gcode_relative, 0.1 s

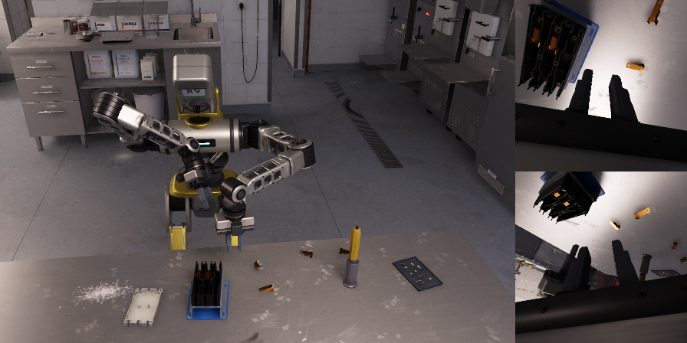R 338 37 979, 60 32 -73, -78 44 -45, 29. L 507 117 933, -1 -1 -100, -18 98 -1, 23. Base. Camera 1690 118 1864, -87 5 -49, 6 100 0

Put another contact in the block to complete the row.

T1 G91 G1 X-0.7 Y2.8 Z-0.2 A0.0 B0.0 C0.4 S29.2
T2 G91 G1 X-1.0 Y4.5 Z-0.1 A-0.1 B0.0 C0.6 S22.7
M100 (base) 0.0 0.0 2.9
